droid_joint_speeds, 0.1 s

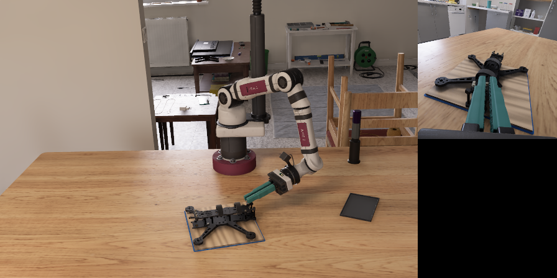R joints -45 63 103 -100 95 -44, 383 63 73, 48 -84 -25, -87 -50 2, 6. Camera 1703 94 830, -92 -10 -38, -9 99 -6

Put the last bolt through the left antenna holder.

[-0.02, 0.08, -0.02, -0.05, 0.08, 0.05, 1.00]
